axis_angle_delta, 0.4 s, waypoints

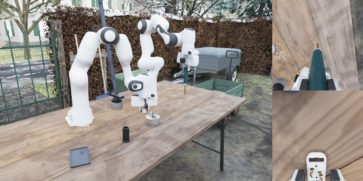R 263 62 791, 0 -1 -100, -61 -79 1, 39. L 461 305 1108, 0 -1 -100, 95 -31 0, 28. Camera 1232 -954 1387, -69 66 -30, 69 72 0

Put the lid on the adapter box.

right position: 0.1 0.0 -0.4; rotation: 0.94 -0.28 0.18 0.1; gripper: 0.0
left position: 0.0 0.0 0.1; gripper: 0.0
